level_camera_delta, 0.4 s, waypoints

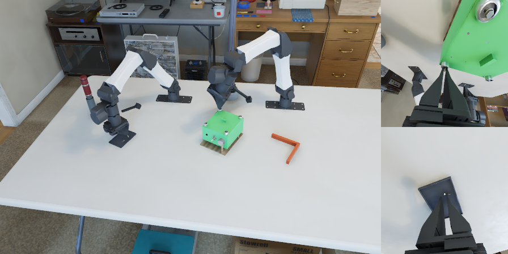R -359 951 1128, 0 100 -1, 76 -1 -65, 10. L 94 852 1170, -42 89 21, -43 1 -90, 6. Camera 979, -3 64 77, 100 5 0

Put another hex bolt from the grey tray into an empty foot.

R499502502501555500500 L500500500500500500497
